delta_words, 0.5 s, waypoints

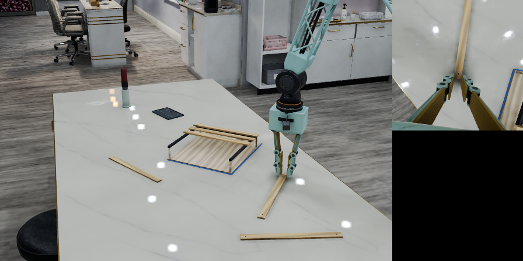R 309 759 1476, -1 100 0, -91 -1 41, 22. Base. Camera 786, 0 38 93, 100 1 0

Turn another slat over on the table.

R right 0 tipaway 0 open 26 B500500500
